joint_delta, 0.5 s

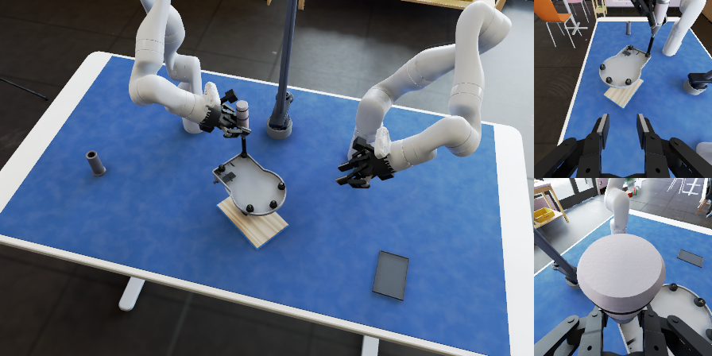R joints 4 15 -8 106 -46 83 -56, 310 -55 336, -39 67 -63, 87 50 0, 35. L joints -70 29 -68 98 -20 75 100, 418 270 350, 0 -72 -70, -100 0 0, 39. Camera 1166 220 1309, -57 -13 -81, -24 97 2

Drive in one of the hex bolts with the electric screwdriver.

R498499501504500501503465
